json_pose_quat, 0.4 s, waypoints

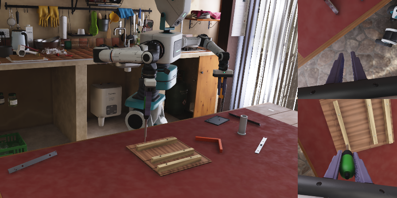R 157 -589 203, 0 -1 -100, 44 -90 0, 30. L 420 266 109, 4 -5 -100, -90 -43 -2, 20. Base. Camera 589 -1949 702, -29 91 -29, 95 31 5
{"right": {"position": [0.157, -0.589, 0.203], "rotation": [0.003, 0.974, 0.227, -0.002], "gripper": 0.030}, "left": {"position": [0.420, 0.266, 0.109], "rotation": [0.011, 0.844, -0.535, 0.033], "gripper": 0.020}, "base": [0.000, 0.000, 0.000]}

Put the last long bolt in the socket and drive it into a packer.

{"right": {"position": [0.157, -0.589, 0.199], "gripper": 0.000}, "left": {"position": [0.411, 0.281, 0.113], "rotation": [-0.001, 0.845, -0.535, 0.000]}, "base": [-0.001, 0.000, 0.001]}
